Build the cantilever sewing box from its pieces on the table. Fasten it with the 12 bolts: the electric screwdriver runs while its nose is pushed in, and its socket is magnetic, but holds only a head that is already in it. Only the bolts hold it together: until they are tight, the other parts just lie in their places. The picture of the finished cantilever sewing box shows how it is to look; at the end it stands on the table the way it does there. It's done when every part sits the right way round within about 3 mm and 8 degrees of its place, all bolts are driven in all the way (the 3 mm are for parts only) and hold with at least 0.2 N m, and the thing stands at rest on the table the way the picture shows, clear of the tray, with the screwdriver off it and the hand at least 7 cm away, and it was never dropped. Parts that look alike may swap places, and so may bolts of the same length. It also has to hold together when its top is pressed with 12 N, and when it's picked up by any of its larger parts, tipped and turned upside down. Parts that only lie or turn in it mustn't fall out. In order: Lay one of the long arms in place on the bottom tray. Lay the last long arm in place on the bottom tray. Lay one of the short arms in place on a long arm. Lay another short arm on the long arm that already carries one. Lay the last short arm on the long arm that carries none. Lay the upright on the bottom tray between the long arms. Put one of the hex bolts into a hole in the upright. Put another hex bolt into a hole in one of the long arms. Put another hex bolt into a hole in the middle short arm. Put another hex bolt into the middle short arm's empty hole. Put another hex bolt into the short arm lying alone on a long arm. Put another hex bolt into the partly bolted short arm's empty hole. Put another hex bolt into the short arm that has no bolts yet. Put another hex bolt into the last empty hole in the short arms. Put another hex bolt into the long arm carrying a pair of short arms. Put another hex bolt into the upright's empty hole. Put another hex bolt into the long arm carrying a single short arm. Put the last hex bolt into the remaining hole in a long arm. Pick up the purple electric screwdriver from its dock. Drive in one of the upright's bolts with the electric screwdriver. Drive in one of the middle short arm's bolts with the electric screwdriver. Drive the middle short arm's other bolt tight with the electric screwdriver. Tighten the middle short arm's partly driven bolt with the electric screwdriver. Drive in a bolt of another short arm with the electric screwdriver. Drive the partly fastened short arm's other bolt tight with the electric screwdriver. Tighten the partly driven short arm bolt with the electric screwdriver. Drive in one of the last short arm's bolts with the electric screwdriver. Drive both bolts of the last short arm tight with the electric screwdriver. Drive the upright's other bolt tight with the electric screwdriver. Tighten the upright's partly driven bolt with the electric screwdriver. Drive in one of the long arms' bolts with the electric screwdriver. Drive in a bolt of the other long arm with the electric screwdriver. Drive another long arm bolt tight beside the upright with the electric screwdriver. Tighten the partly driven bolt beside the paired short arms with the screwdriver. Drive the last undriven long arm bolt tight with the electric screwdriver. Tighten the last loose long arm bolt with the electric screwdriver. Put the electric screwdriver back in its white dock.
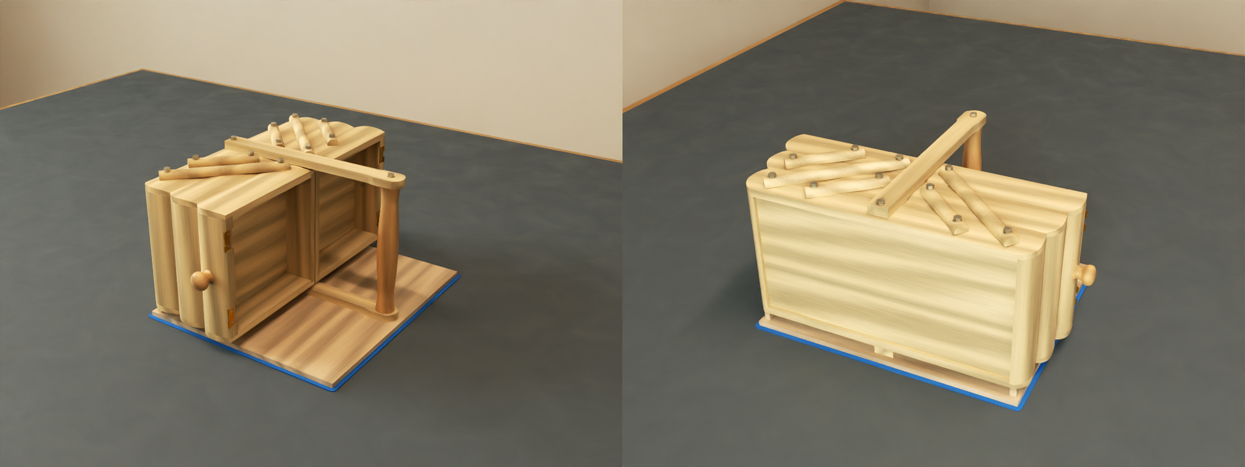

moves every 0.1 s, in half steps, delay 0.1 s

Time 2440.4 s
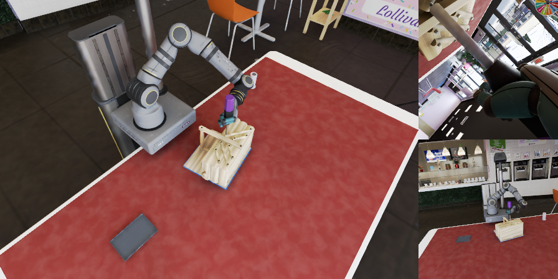C552 R514671406412508454547504412000t531555586i516529561m505528560e479625475

R500504498i502508484
hold
hold
hold
hold
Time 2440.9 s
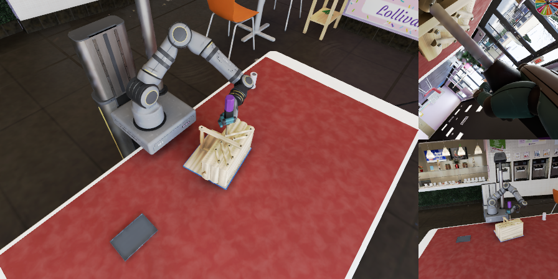C552 R514671406412508454547504412000t531555586i516529561m505528560e479625475

R499504498
R499506498
hold
hold
hold
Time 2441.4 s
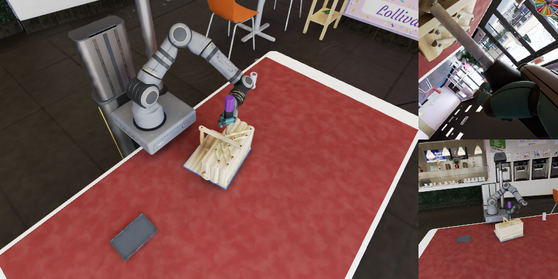C552 R514671406412508454547504412000t531555586i516529561m505528560e479625475

Rt498505496
hold
Rm500510487
R500504498
hold
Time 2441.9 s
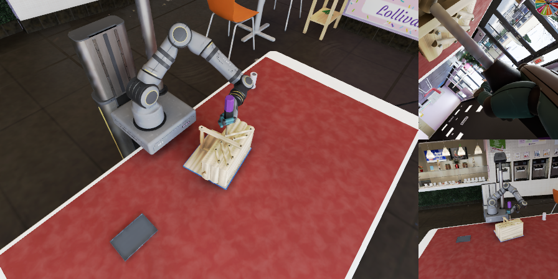C552 R514671406412508454547504412000t531555584i516529561m505528560e479625475

Rt498504498
hold
R499504498
hold
hold
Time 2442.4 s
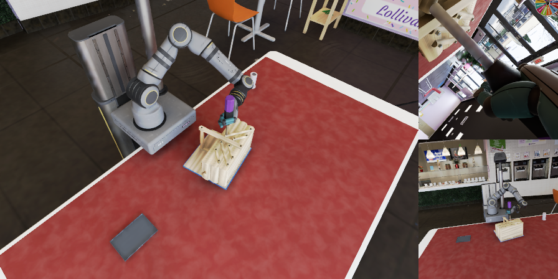C552 R514672406412508454547504412000t531555585i516529561m505528560e479625475

R500504498
Rt498504498
hold
R499504498
Rm500509487
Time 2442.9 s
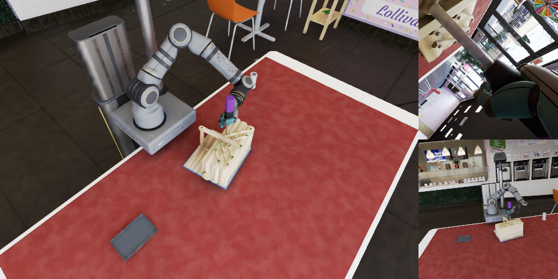C552 R514672406412508453547504412000t531555585i516529561m505528560e479625475

Ri501508483
hold
hold
hold
Ri502508483
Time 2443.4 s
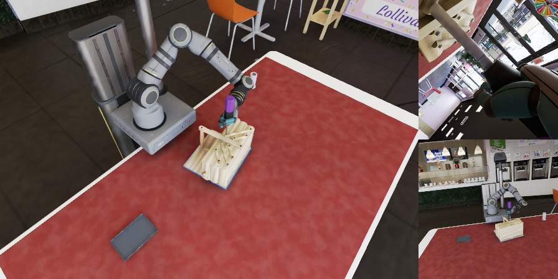C552 R514672406412508454547504412000t530555585i516529561m504528560e479625475

Rt497505498
hold
hold
hold
hold
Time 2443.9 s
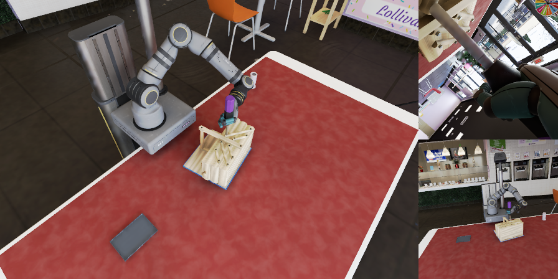C552 R514672406412508454547504412000t530554586i516529561m504528560e479625475

Rm500509486
Rt498506496
hold
hold
Rm501509487
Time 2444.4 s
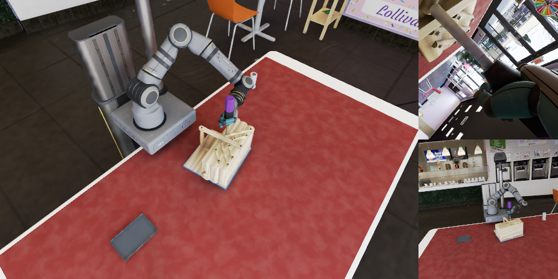C552 R514672406412508454547504412000t530555586i516529561m504528560e479625475

hold
hold
hold
hold
hold
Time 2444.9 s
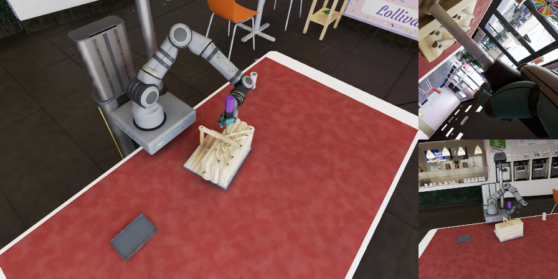C552 R514672406412508454547504412000t530555586i516529561m505528560e479625475

Rt499506496
hold
hold
Ri502508483
hold
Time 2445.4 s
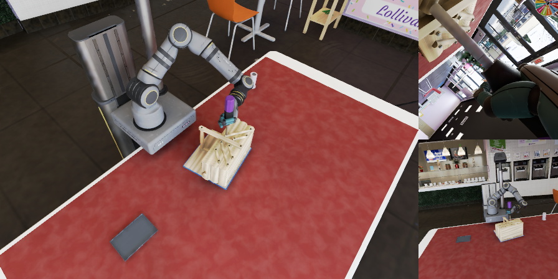C552 R514672406412508454547504412000t531555585i516529561m505528560e479625475

hold
hold
hold
hold
Rt498505497
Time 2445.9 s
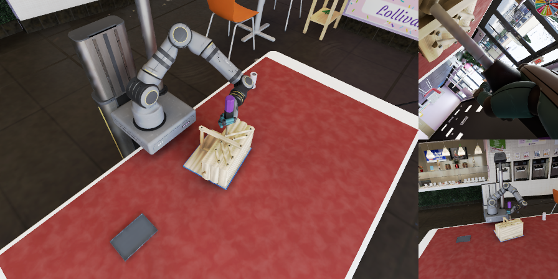C552 R514672406412508454547504412000t531555585i516529561m505528560e479625475

Rm500509487
hold
hold
hold
hold
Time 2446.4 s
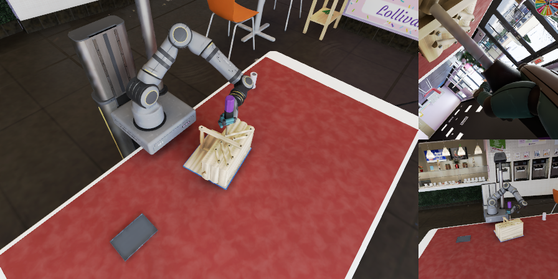C552 R514672406412508454547504412000t531555585i516529561m505528560e479625475

hold
hold
hold
hold
hold
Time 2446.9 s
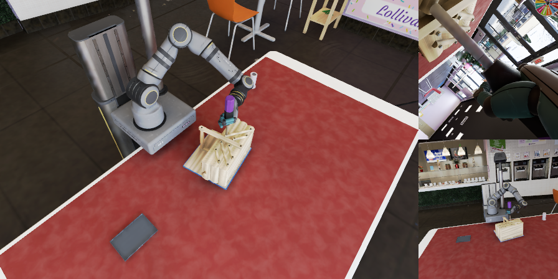C552 R514672406412508454547504412000t531555585i516529561m505528560e479625475

hold
hold
Ri502508482
hold
Rt497505497
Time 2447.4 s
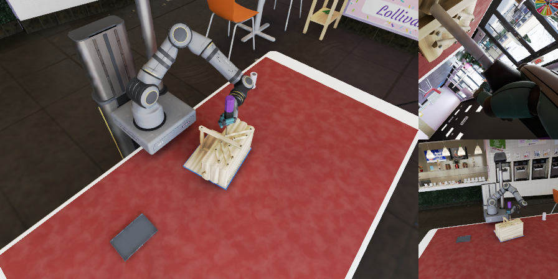C552 R514672406412508454547504412000t531555585i516529561m505528560e479625475

hold
hold
hold
hold
hold
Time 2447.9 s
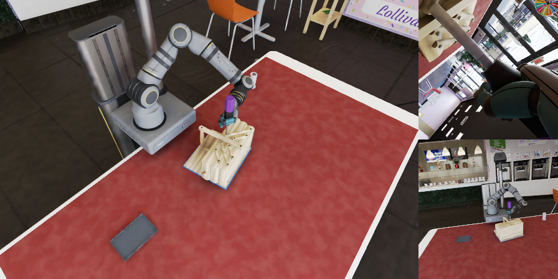C552 R514672406412508454547504412000t530555585i516529561m505528560e479625475

hold
hold
hold
hold
hold
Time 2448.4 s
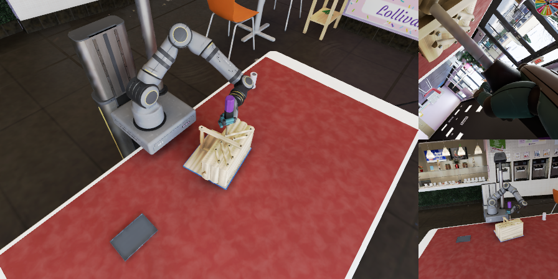C552 R514672406412508454547504412000t530555585i516529561m505528560e479625475

hold
hold
R500502498t498505497i502508483
R500496498
R502494499
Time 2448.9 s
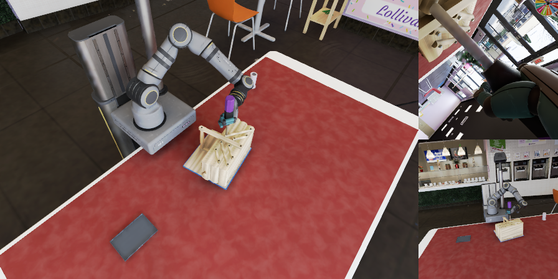C552 R514672406412508454547504412000t530555585i516529561m505528560e479625475

R502494499
hold
R500494498
hold
R499492498
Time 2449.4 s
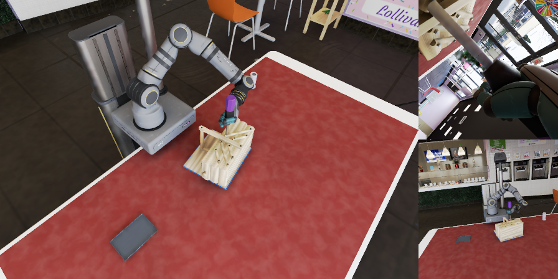C552 R515671406412506454547505412000t531555585i516529561m505528560e479626475

R499490498
R500486498
R508482502
R523476506
R548478513
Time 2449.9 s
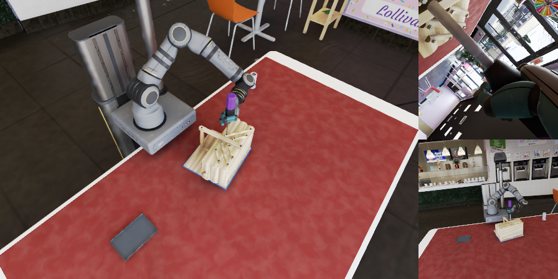C552 R515668407412507454547505412000t531555585i516529561m505528560e479625474

R575486520
R592496526
R595500525
R581500521
R560500516
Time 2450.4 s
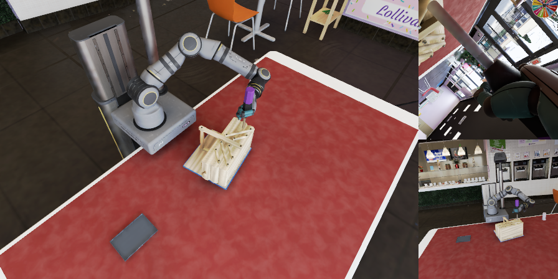C552 R533666412411507454546504411000t531555585i516529561m505528560e488633472

R537498511
R518498504
hold
hold
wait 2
Rt499505497
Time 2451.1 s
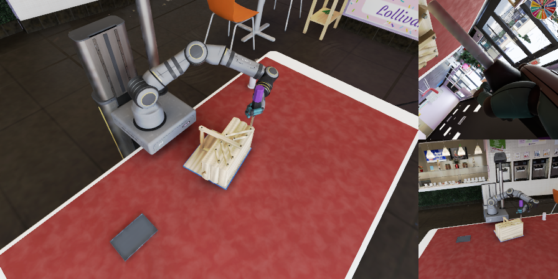C552 R540666414412507454546504412000t531555585i517529561m505528560e494640469

hold
hold
hold
hold
hold
hold
hold
Ri501508483
hold
hold
Rt497505497
hold
hold
hold
hold
hold
hold
hold
Ri502508483
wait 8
Rm499510487
hold
hold
hold
hold
R499506498m501510487
R500512498499500498500
R501516496
R501514496
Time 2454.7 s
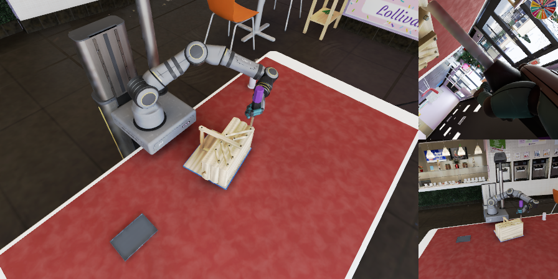C552 R540667414412507454546504412000t531555585i516529561m505528560e494641469

R499510498
R498506500
R498504500
hold
R499502498
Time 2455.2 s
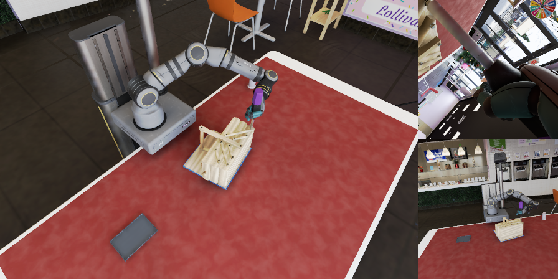C552 R540670414412506454546503412000t531555585i516529561m505528560e494642469

R499502498
R499504498
R497504497
R497508497
R498508500t498506497
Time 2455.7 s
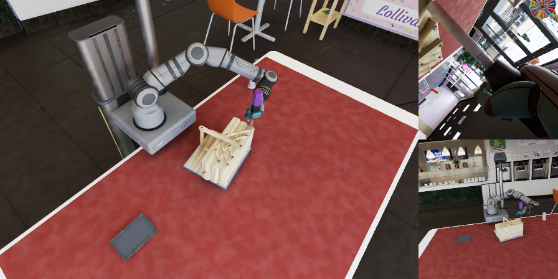C552 R540671414412507454547503412000t531555585i516529561m505528560e494642469

hold
hold
R500504498
hold
R500506498
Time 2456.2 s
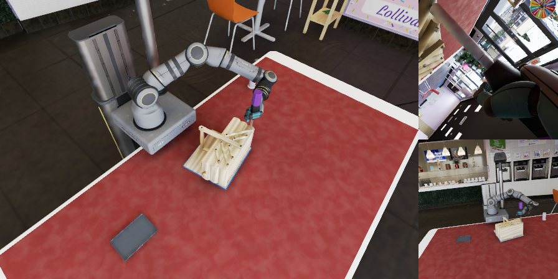C552 R540671414412508454546503412000t531555586i516529561m505528560e494642469

hold
hold
hold
hold
Rt498505497
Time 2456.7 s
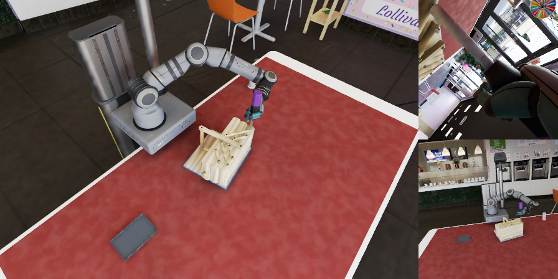C552 R540672414412508454546503412000t531555586i516529561m505528560e494642469

hold
hold
hold
hold
hold
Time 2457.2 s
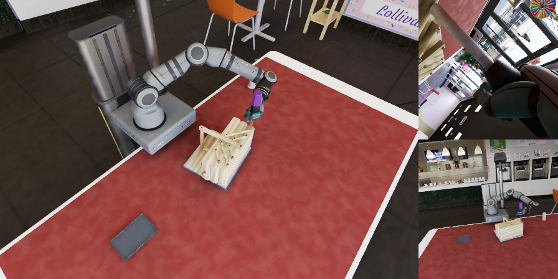C552 R540672414412508454546503412000t531555586i516529561m505528560e494642469

hold
hold
Rm500509487
hold
hold
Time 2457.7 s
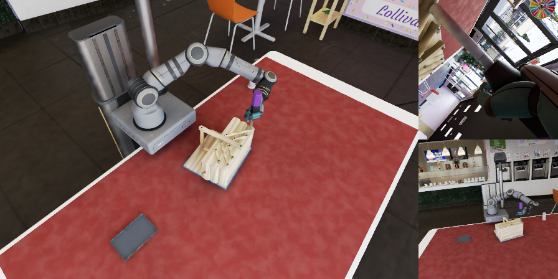C552 R540672414412508454547503412000t531555586i516529561m505528560e494642469

hold
hold
hold
hold
hold
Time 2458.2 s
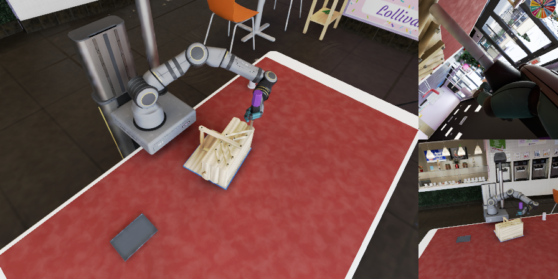C552 R540672414412508454546503411000t531555586i516529561m504528560e494642469

hold
Rt497506496
hold
hold
hold
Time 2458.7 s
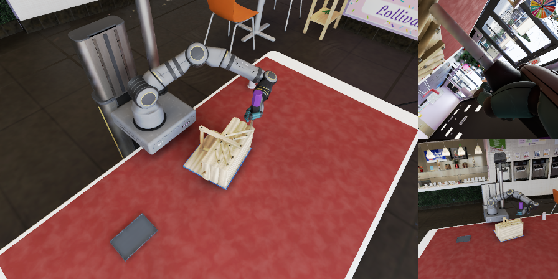C552 R540672414412508454546503411000t530555585i516529561m504528560e494642469

Rt498505497
hold
hold
hold
hold
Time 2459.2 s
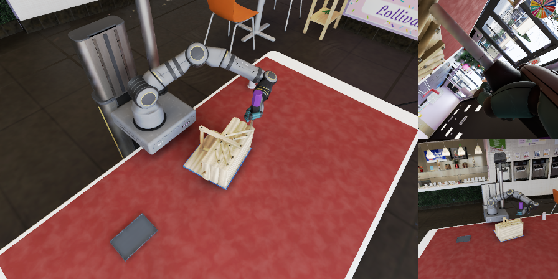C552 R540672414412508454546503411000t530555585i516529561m504528560e494642469

hold
hold
hold
hold
hold
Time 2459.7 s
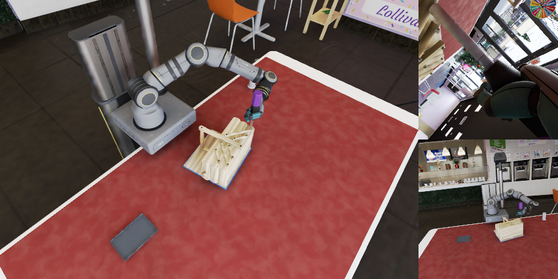C552 R540672414412508454546503411000t530555585i516529561m504528560e494642469

hold
Rm500509486
hold
hold
hold
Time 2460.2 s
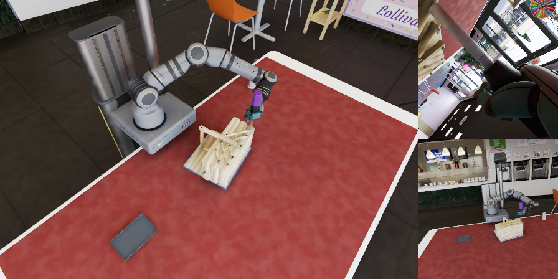C552 R540672414412508454546503411000t530555585i516529561m504528560e494642469

Rm501509487
hold
hold
hold
hold
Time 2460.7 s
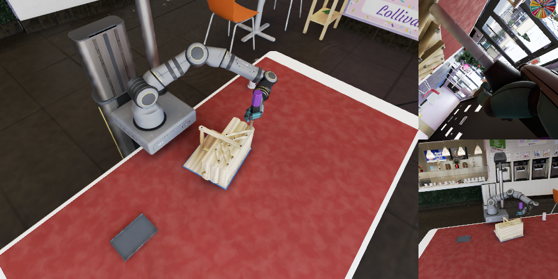C552 R540672414412508454546503411000t530555585i516529561m505528560e494642469

Rt498504498
hold
hold
hold
hold
Rt498505497
Ri502508484
hold
hold
hold
Rm500509487
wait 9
R499498498
R499496498
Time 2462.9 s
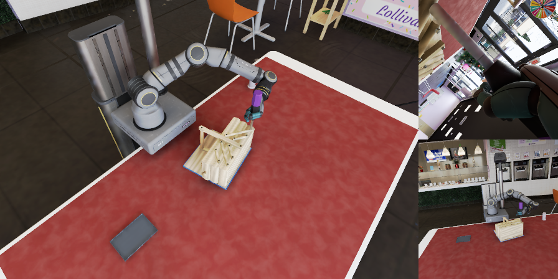C552 R540672414412508454546503411000t531555586i516529561m505528560e494642469

R500494498
hold
R500496498
R500494500
hold
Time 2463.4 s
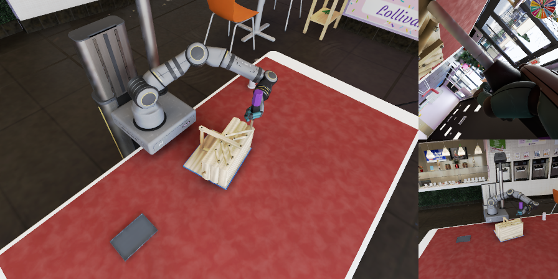C552 R540671414412507454546503412000t531555586i516529561m505528560e494642469

R499492498
R499490498
R499488498
R502480500
R509474504
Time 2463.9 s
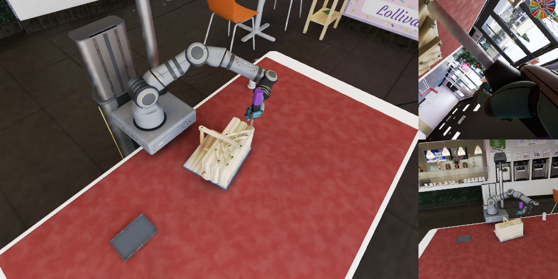C552 R540670414412506454547503412000t531555586i516529561m505528560e494642469

R529478515
R544488523
R546496523
R535498517
R519500509
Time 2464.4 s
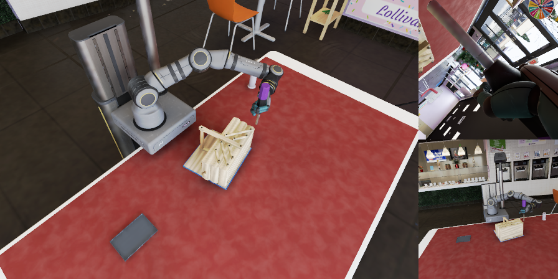C552 R547666418412507454547503412000t531555586i516529561m505528560e498647465

Rt499506497
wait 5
Rm500510487
hold
hold
Rt497506496i501508483
hold
hold
hold
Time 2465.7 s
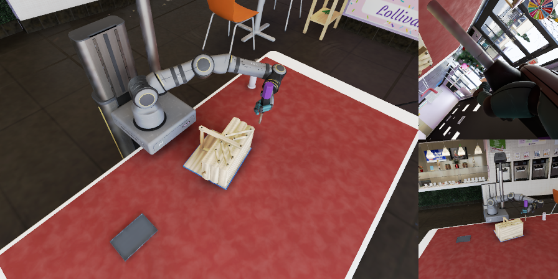C552 R549666419412507454546503412000t531555586i516529561m505528560e500651463

hold
hold
hold
hold
hold
hold
hold
hold
hold
hold
Rt497505497
hold
hold
hold
hold
hold
Ri502508484
hold
hold
hold
hold
hold
hold
hold
hold
hold
hold
hold
hold
hold
hold
hold
hold
Rt498504497
hold
hold
hold
hold
hold
hold
hold
hold
Rt499505498
hold
hold
hold
hold
hold
hold
hold
Rt498505496
hold
hold
Rt498505497
hold
hold
hold
hold
Rt498505498
hold
hold
hold
hold
hold
hold
hold
hold
Rt497506496
hold
hold
hold
hold
hold
hold
hold
hold
hold
hold
hold
hold
Rt498505497
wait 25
Rm501510487
hold
hold
hold
hold
hold
hold
hold
Rm500510487
hold
hold
hold
Ri501508483
hold
Rm499509487
hold
hold
hold
hold
